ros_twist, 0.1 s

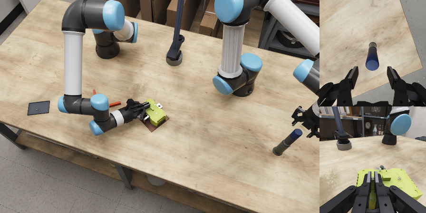R 410 -25 87, -80 55 -25, 56 83 5, 6. L 392 670 266, 0 0 -100, 50 87 0, 62. Camera 1011 281 1221, -47 -18 -86, -34 94 -1

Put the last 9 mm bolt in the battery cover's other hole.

right_twist: {linear: {x: 0.000, y: 0.000, z: 0.000}, angular: {x: 0.00, y: 0.00, z: 0.00}}
right_gripper: {position: 0.021}
left_twist: {linear: {x: 0.000, y: 0.000, z: 0.000}, angular: {x: 0.00, y: 0.00, z: 0.00}}
left_gripper: {position: 0.062}
